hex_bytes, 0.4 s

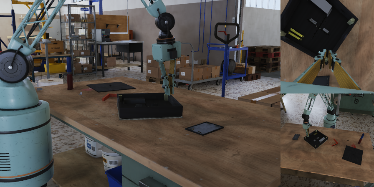R 147 292 1378, 10 99 10, 83 -13 54, 9. Base. Camera 419, 0 22 98, 100 0 0

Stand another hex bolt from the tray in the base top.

36F8EA8F87CE803774F1E800800800
